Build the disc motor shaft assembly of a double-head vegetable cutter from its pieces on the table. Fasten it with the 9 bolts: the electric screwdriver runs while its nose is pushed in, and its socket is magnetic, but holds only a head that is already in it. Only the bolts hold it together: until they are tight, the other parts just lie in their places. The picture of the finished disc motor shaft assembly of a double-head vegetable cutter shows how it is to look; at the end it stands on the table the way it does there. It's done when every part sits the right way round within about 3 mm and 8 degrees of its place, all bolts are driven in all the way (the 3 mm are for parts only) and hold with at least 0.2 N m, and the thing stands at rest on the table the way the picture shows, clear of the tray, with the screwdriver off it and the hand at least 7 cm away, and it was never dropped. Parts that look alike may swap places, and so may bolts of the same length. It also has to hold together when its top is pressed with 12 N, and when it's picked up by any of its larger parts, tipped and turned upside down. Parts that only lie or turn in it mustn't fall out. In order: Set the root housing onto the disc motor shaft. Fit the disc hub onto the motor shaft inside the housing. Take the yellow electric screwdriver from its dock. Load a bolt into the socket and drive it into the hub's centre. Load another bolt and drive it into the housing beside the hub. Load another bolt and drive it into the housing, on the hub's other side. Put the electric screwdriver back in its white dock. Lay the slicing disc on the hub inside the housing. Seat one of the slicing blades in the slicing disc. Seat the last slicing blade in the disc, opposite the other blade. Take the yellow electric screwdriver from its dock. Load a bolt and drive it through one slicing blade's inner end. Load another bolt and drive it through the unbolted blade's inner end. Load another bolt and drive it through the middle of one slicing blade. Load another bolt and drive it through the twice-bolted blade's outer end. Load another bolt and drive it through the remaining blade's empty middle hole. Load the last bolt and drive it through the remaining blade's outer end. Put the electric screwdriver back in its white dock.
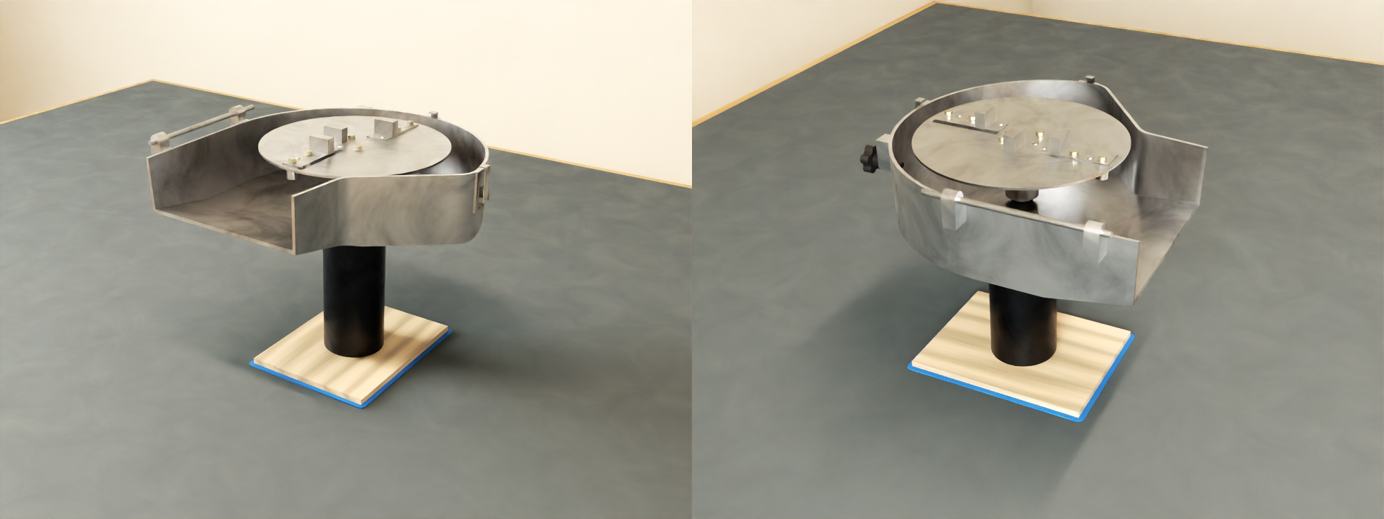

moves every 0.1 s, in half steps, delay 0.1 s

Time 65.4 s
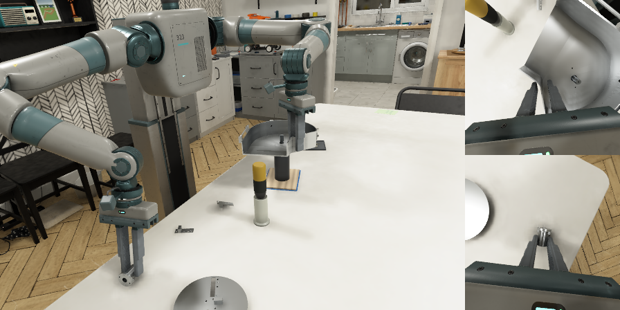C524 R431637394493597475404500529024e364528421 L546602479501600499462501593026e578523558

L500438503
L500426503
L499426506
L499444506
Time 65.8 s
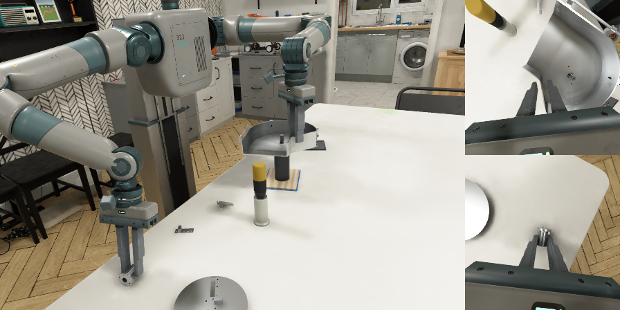C524 R431637394493597475404500529024e364528421 L546593479502600499463501593026e579518558

hold
hold
hold
hold
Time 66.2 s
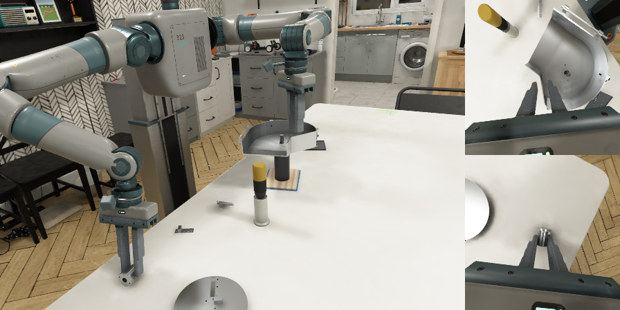C524 R431637394493597475404500529024e364528421 L546586480501600499463501593026e579514559

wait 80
R498496504
R500484503
R501470504500504497500
R506454508501512494500
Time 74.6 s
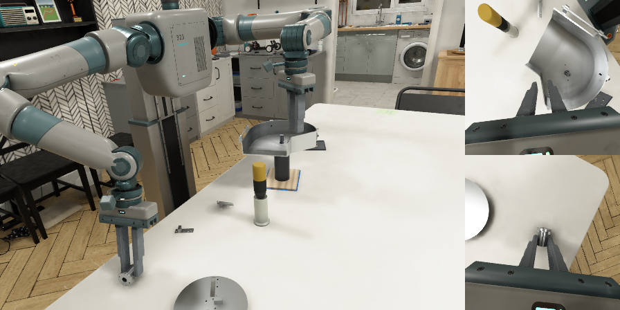C524 R431637394493597476404500529024e364527421 L546586480501600499463501593026e579514558

R512446516504524489500
R521446524509538483500
R527450529513552477500
R531456531516560475500
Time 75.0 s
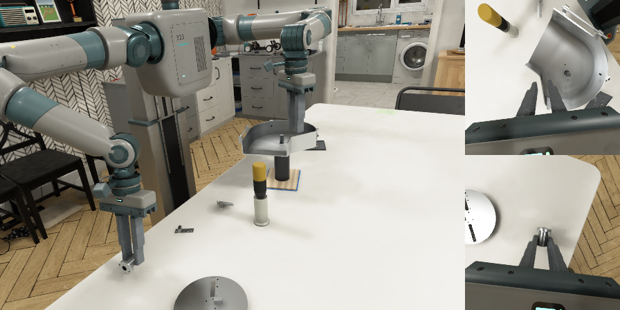C524 R433629396496598479410505542024e366516419 L546586480501600499463501593026e579514559

R534460535519562475500
R535460536519564475500
R536460538520564477500
R538460539521564479500
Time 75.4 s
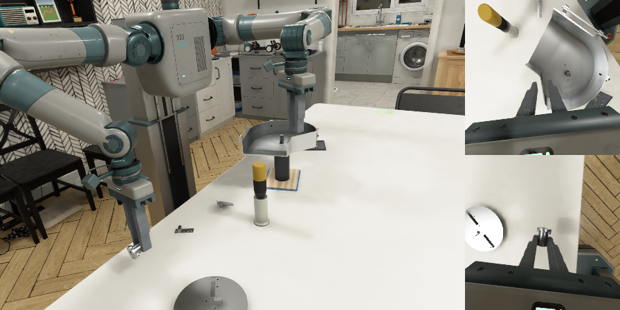C524 R439623401504599490431510572024e368507419 L546586480501600499463501593026e579514559

R538462539524564482500
R538464539525562483500e500484503
R538464539526562485500
R538464539527562487500
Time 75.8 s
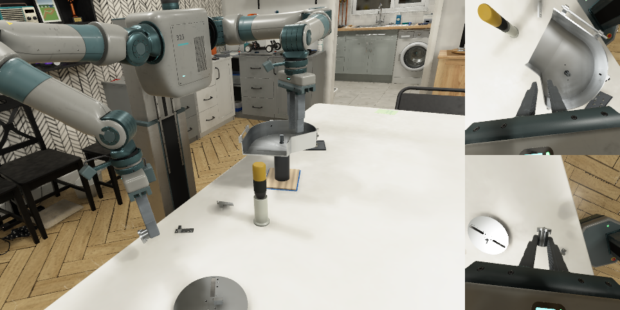C524 R445618406511599499458506591024e368502420 L546586480501600499463501593026e579514559

R538464539529564488500
R539464541530564490500
R539466541533562490500
R539466541534562492500
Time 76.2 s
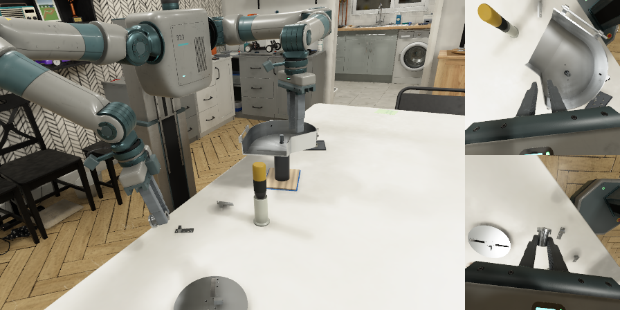C524 R452612413521597510497490599024e367500420 L546586480501600499463501593026e579514559

R539466541535560493500
R540466540536560498500
R540466540537560499500
R539466541538558501500
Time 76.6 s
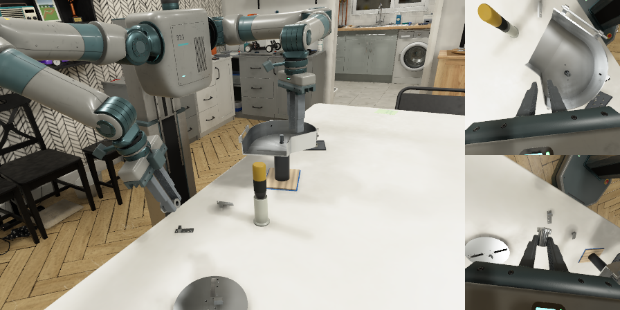C524 R458607419529593521530471591024e367500421 L546586480501600499463501593026e579514559

R539466541540558502500
R539466541540556502500
R540466540542556503500
R539466541544556504500
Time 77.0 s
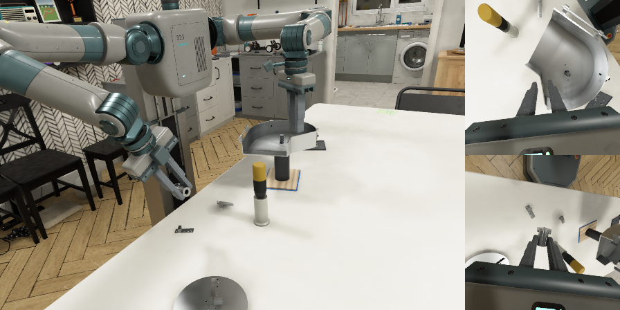C524 R465602425536588530557453568024e366502421 L546586480501600499463501593026e579514559

R539466541546554508500
R539466541546552510500
R539466541547550512500
R539466541547550512500
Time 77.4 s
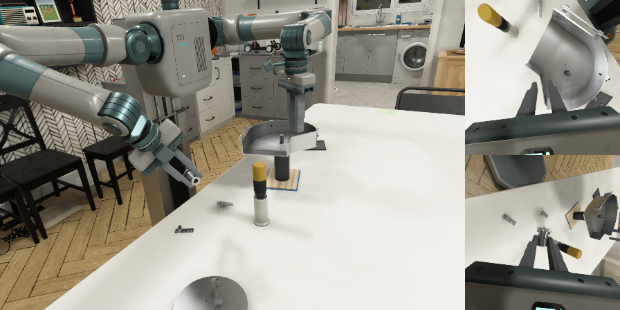C524 R471597432543581540575443534024e366505420 L546586480501600499463501593026e579514559

R539466541548548514500
R539466541549548515500
R539466541551546517500
R539466541553544517500
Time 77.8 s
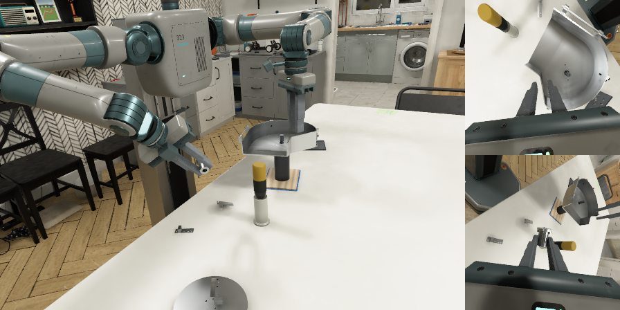C524 R478592438549573548584446496024e366511420 L546586480501600499463501593026e579514559

R539464541555542519500
R539466541553542520500
R539466541554540522500 L494494499501502502505
R537466542555538523500 L483484491501506512500
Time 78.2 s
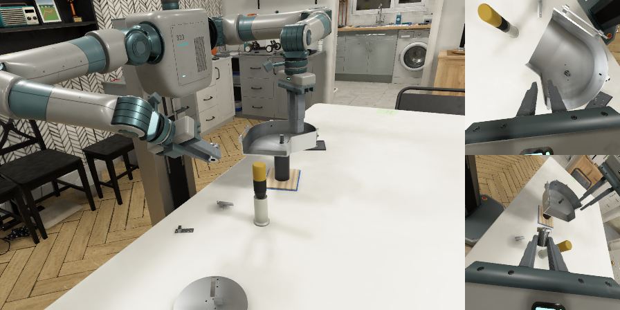C524 R484587444554563556584462461024e366523420 L546586480501600499463501593026e579514559

R539466541555536523500 L464472480505512524508
R539466541557534525500 L445456467506518538500
R539466541558532526500 L430444458508522547508
R539466541558530526500 L425436454507524552500
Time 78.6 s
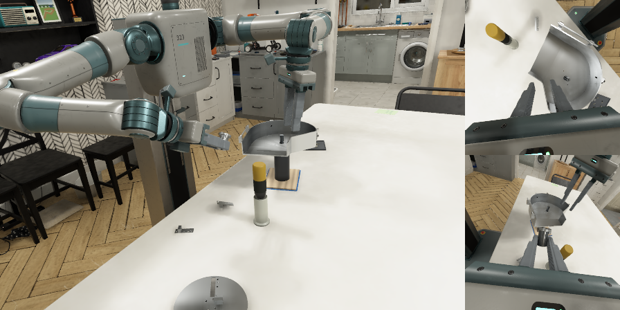C524 R491582450559552562577490437024e367533420 L540582476488599503469494595047e577515556

R539464541559528528500 L422432454506524554506
R538464539559526528500 L422432454504524555500
R538464539560524529500 L422432454502522556500
R538464539559522531500 L422432454501522557500
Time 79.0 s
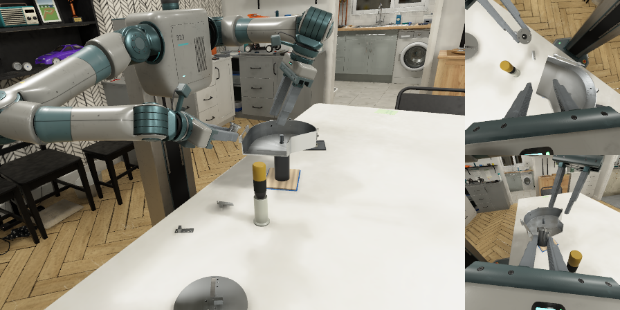C524 R497576456562540568565524428024e371541420 L528571468460591510486483598053e571518546

R535464536556518530500 L426436459500520556500
R530468533549516525500 L438444465498516547500
R521476524537512519500 L452456474497512535500
R512486516 L472472486499508521500
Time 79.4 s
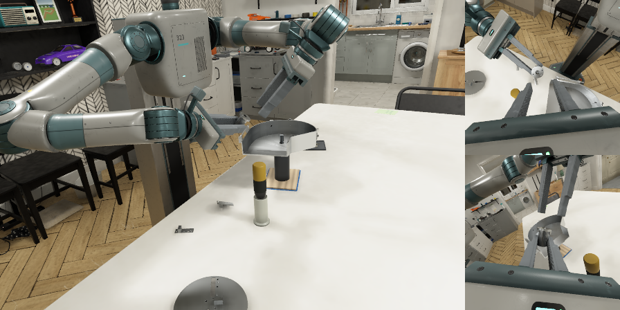C524 R503571461563528572551555434024e375547420 L517561460436575516502481598053e561521536

R504492509 L485486497
hold
hold
hold
hold
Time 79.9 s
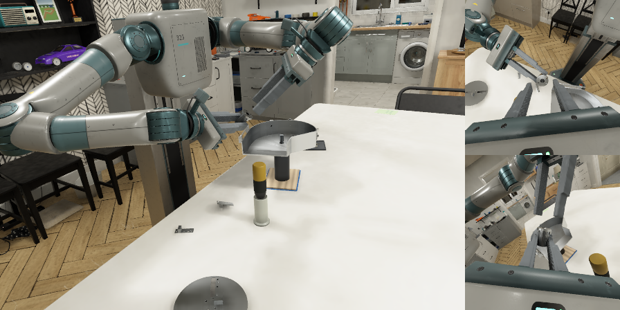C524 R504570462564526572547561436024e376548420 L514559459432571518506482598053e557522532

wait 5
L498498504493504500500
L496500505481518505500
L492502506466534508500
L491504504457544510500
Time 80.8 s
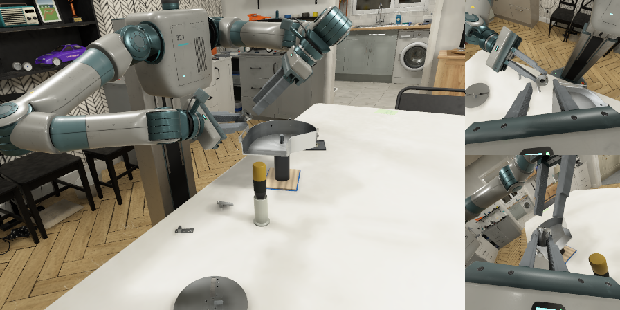C524 R504570462564526572547561436024e376548419 L514559459432571517511487599053e557523532

L489506506454548512500
L489506506454548512500
L486510508457544513500
L479518509466534508500
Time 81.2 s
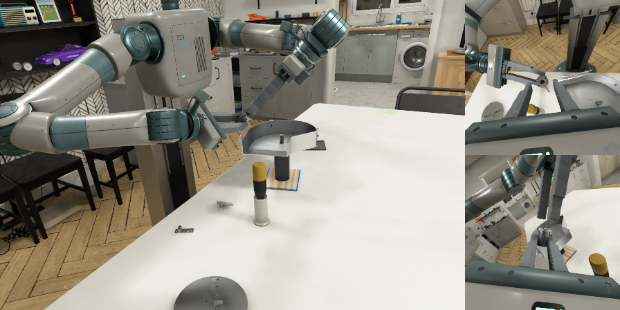C524 R504570462564526572547561436024e376548419 L512561459432571517537513592053e557526532

L471526512476522505500
L469526511487512503500
L474522509
L482514506
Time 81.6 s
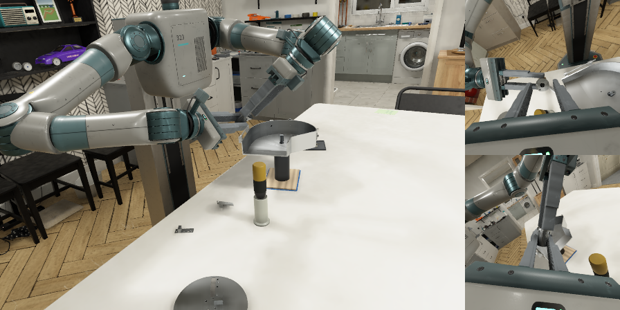C524 R504570462564526572547561436024e376548419 L508564460432571517548526584053e558530533

L489508506500500500460
L494502505500500500460
L496500505500500500464
hold
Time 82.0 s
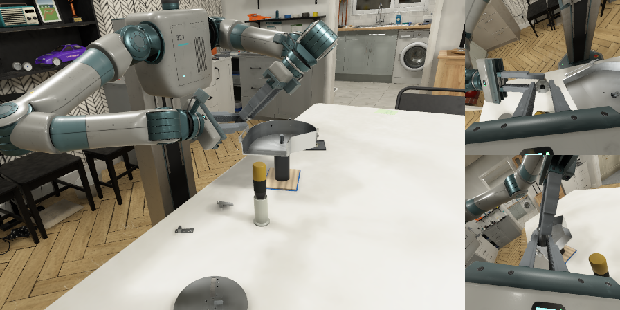C524 R504570463564526572547561436024e376548420 L507566461432571517548527584034e558532534

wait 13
R501496502502500499522
hold
R500498503
hold
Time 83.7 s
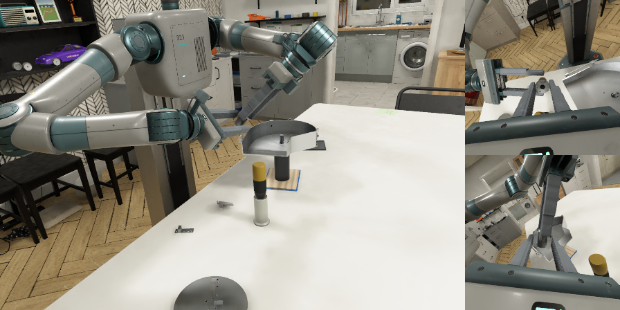C524 R504570462564525573548561437046e376549420 L506566461432571517548527584034e558532534

hold
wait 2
R491494494
R479492486500500500520 L500498503
R467504490504502492500
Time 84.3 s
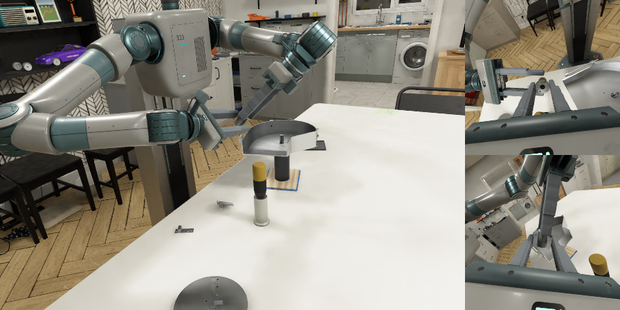C524 R504570462564525573548561437046e376549420 L506566461432571517548527584034e558532534

R459522509509502483529e458514527
R460542536517504472500 L498498507490492497500
R464552555520506467500 L497496510480482493500
R476544551517506472500 L497496515470472490500e572516581
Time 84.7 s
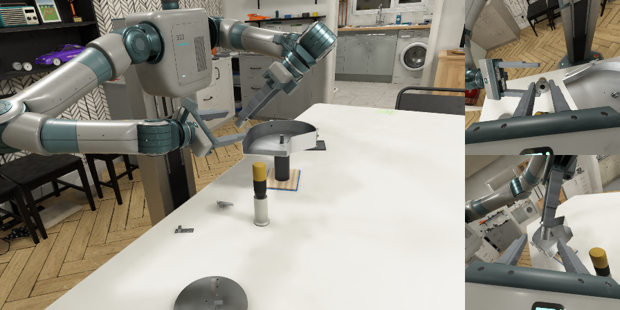C524 R498573462566517573552560439076e370549423 L506567461432571516548527584034e558532534

R488524534 L499494518466468488500
L497494520464468490500
L498494517464468490500
L497494512472476493500
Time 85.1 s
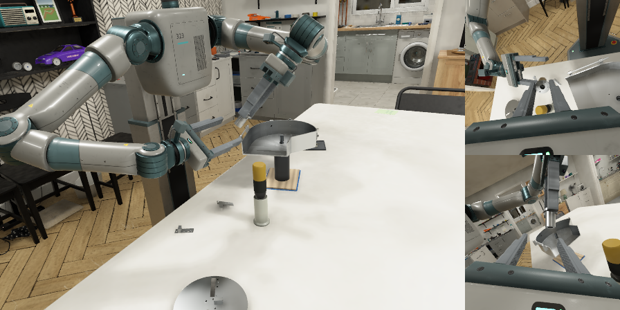C524 R495578468569504572557558442076e366559430 L506566463436577492536539585034e570535548

hold
hold
L498496504497500500500
L500498503
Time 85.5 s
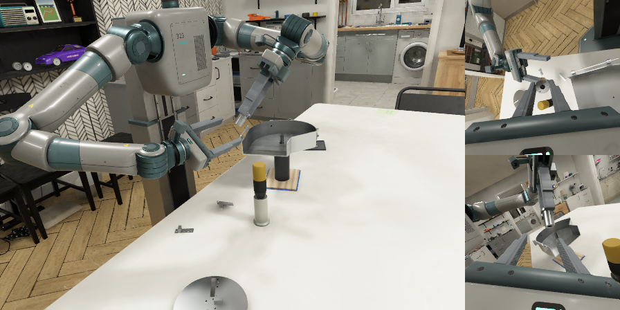C524 R495578468569504572557558442076e366559430 L506566464440577476529548583034e575537557

hold
L501498504500500500500
hold
hold
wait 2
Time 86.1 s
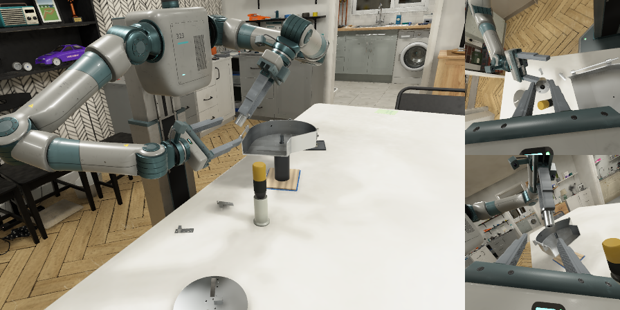C524 R495578468569504572557558442076e366559430 L506566464441577476529548583034e575537557

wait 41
L501496504503496500500
L504498509512488499500
L509502516522476499500
L514504522533464500500
L516506528540454500500
